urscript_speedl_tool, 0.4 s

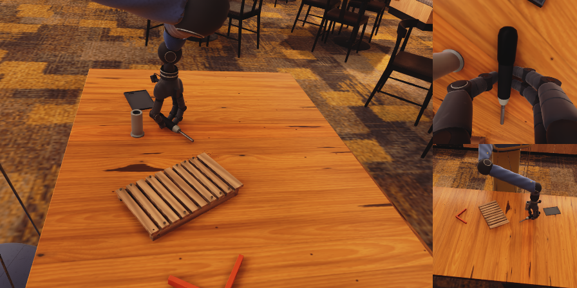R -111 685 1065, -2 100 2, 69 0 72, 23, tips 0 -23 176, 15 22 178, -15 23 178. Base. Camera 708, 6 58 81, 100 -10 0

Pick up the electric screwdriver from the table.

speedl(in_tool([0.001, 0.001, -0.042, 0.00, 0.00, 0.00]), a=5)
rq_move(241)
set_thumb([0.000, 0.000, 0.000])
set_index([0.000, 0.000, 0.000])
set_middle([0.000, 0.000, 0.000])
set_base([0.000, 0.000, 0.000])
